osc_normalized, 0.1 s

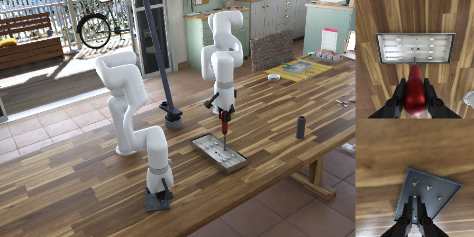R 515 -394 30, -15 2 -99, -15 -99 0, 8. L 423 36 211, -2 -1 -100, -100 7 2, 35. Camera 1476 -857 920, -76 46 -46, 55 83 -8

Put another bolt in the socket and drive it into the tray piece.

[0.000, 0.000, 0.000, 0.000, 0.000, 0.000, 0.80, 0.000, 0.000, 0.000, 0.000, 0.000, 0.000, 1.00]
